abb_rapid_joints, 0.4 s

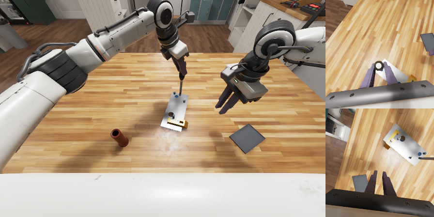R joints 107 56 -106 117 -82 85 137, 399 -241 162, 0 0 -100, 97 23 0, 20. L joints 83 4 -71 63 77 -76 -4, 597 -94 202, 23 -40 -89, -86 -50 0, 30. Torso joints 331. Base. Head 0 55. Camera 142 0 529, 57 0 -82, 0 -100 0
T_ROB_R: MoveAbsJ [107.3,56.2,-105.8,117.4,-82.1,85.0,136.5], vmax, fine, tool0;
T_ROB_R: g_MoveTo 19.9;
T_ROB_L: MoveAbsJ [83.4,3.6,-70.8,62.9,76.9,-76.2,-3.5], vmax, fine, tool0;
T_ROB_L: g_MoveTo 30.0;
Set_torso [330.9];
Set_base [0.0,0.0,0.0];
Set_head [0.0,55.0];

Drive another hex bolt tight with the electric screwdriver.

T_ROB_R: MoveAbsJ [107.2,56.1,-105.8,117.3,-82.0,85.0,136.4], vmax, fine, tool0;
T_ROB_L: MoveAbsJ [82.9,3.5,-71.0,62.4,76.6,-75.8,-3.9], vmax, fine, tool0;
T_ROB_L: g_MoveTo 0.0;
Set_base [-0.2,0.0,0.0];
